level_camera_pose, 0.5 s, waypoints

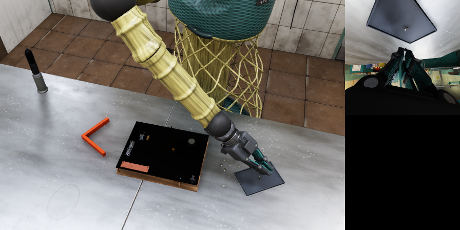R 303 917 622, 72 62 -32, 59 -29 75, 7. Base. Camera 1762, 0 73 69, 100 0 0
R576729405572562468559471575007 B500500500

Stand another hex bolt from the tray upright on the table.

R568731402555583488566466567008 B500500499
